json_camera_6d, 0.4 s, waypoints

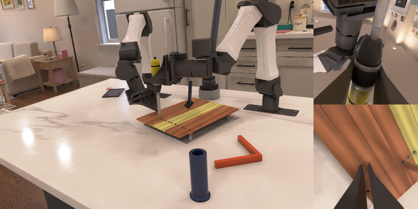R 5 16 1051, 40 92 0, 23 -10 -97, 8. L -3 -86 941, -88 -9 47, -47 31 -82, 31. Camera 411, -10 -94 -32
{"right": {"position": [0.005, 0.016, 1.051], "rotation": [0.888, -0.387, 0.249, 0.228, -0.102, -0.968], "gripper": 0.008}, "left": {"position": [-0.003, -0.086, 0.941], "rotation": [0.079, 0.945, 0.316, -0.474, 0.315, -0.822], "gripper": 0.031}}

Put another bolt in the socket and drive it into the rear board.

{"right": {"position": [0.005, 0.016, 1.051], "rotation": [0.888, -0.387, 0.250, 0.229, -0.101, -0.968], "gripper": 0.009}, "left": {"position": [-0.008, -0.125, 0.928], "rotation": [-0.032, 0.965, 0.262, -0.490, 0.213, -0.845], "gripper": 0.026}}
